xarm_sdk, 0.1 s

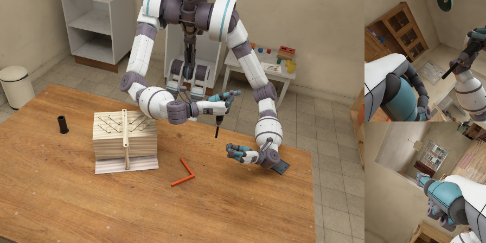R 551 343 454, -91 40 9, 41 91 6, 0, tips 84 117 98, 32 49 81, 7 44 70. L 587 378 176, -11 -99 8, -94 7 -35, 0, tips 24 -50 132, 28 -65 135, 9 -55 82. Base. Camera 1587 381 1150, -74 -17 -65, -29 95 8
right.set_servo_cartesian([551.3, 343.3, 454.2, 34.3, -84.0, -58.2])
right.set_gripper_position(0)
right.move_thumb(83.9, 117.4, 98.4)
right.move_index(32.1, 49.3, 81.1)
right.move_middle(6.8, 44.3, 69.8)
left.set_servo_cartesian([586.6, 377.9, 175.9, -76.9, -69.2, 161.6])
left.set_gripper_position(0)
left.move_thumb(24.0, -49.6, 132.5)
left.move_index(27.8, -65.5, 134.7)
left.move_middle(8.8, -55.0, 82.3)
base.move(0.0, 0.0, 0.0)

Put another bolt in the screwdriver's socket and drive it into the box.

right.set_servo_cartesian([551.1, 342.7, 453.7, 37.1, -84.4, -61.2])
right.move_thumb(83.9, 117.2, 99.0)
right.move_index(32.3, 51.3, 76.1)
right.move_middle(7.0, 49.0, 67.9)
left.set_servo_cartesian([600.0, 355.9, 189.1, -54.4, -72.3, 146.9])
left.move_thumb(24.3, -51.4, 131.7)
left.move_index(28.1, -64.6, 134.2)
left.move_middle(8.7, -55.0, 82.9)
